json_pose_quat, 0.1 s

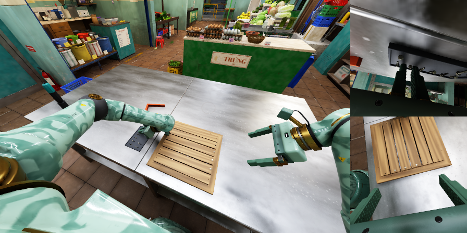R 460 -137 192, 1 59 -81, 100 -3 -1, 110. L 468 376 18, -6 78 -62, -100 -8 0, 10. Base. Head 23 46. Camera 162 31 562, 64 27 -71, 39 -92 0
{"right": {"position": [0.460, -0.137, 0.192], "rotation": [0.217, -0.683, -0.662, -0.220], "gripper": 0.110}, "left": {"position": [0.468, 0.376, 0.018], "rotation": [0.297, -0.660, 0.611, 0.320], "gripper": 0.010}, "base": [0.000, 0.000, 0.000], "head": [0.404, 0.796]}

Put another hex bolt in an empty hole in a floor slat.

{"right": {"position": [0.461, -0.136, 0.192]}, "left": {"position": [0.468, 0.375, 0.017], "gripper": 0.000}, "head": [0.406, 0.795]}
